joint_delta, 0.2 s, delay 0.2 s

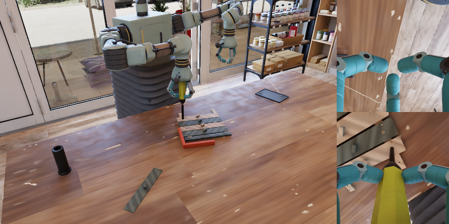R joints 94 31 -92 115 -122 109 48, 430 -109 130, -1 -2 -100, -100 -1 1, 25, tips 0 -22 132, 18 10 131, -16 11 131. L joints 113 64 -106 129 -113 106 -122, 370 296 173, 0 0 -100, -88 -47 0, 15, tips 0 15 132, 13 -8 133, -14 -8 133. Torso joints 287. Base. Camera 1198 -836 654, -67 56 -49, 66 75 -5

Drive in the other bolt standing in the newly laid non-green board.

R505501501503503505501485t500509494i487493491m510493492 L501502501504500500501500 B500500500
